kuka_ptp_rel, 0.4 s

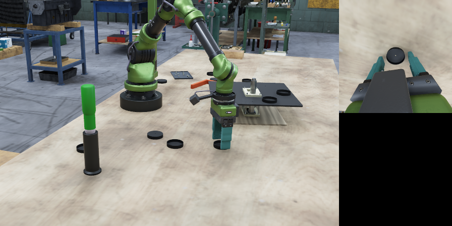R joints 40 43 3 89 -17 56 -81, 380 -293 21, 0 0 -100, 50 -87 0, 68. Camera 563 -1418 504, -28 90 -33, 95 30 1

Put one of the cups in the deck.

PTP_REL {A1 -0.01, A2 0.66, A3 0.01, A4 0.12, A5 0.21, A6 -0.93, A7 0.35}
GRIP(28.0)
